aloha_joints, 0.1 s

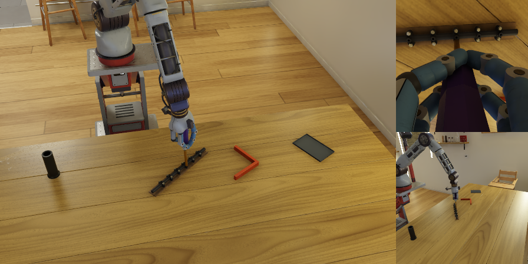R joints -19 48 104 15 30 -122, 723 208 145, -5 12 -99, -60 79 13, 0, tips 21 0 143, 18 8 146, -18 4 143, -18 -5 145. Torso joints 531. Base. Camera 1806 4 1125, -74 17 -64, 22 98 1
[-0.325, 0.837, 1.808, 0.259, 0.524, -2.125, 0.00, 0.021, 0.000, 0.143, 0.018, 0.008, 0.146, -0.018, 0.004, 0.143, -0.018, -0.005, 0.145, 0.531, 0.000, 0.000, 0.000]

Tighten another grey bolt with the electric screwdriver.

[-0.238, 0.881, 1.743, 0.440, 0.644, -2.354, 0.00, 0.018, 0.018, 0.131, 0.018, -0.028, 0.121, -0.018, -0.025, 0.123, -0.018, 0.029, 0.121, 0.530, 0.000, 0.000, 0.000]
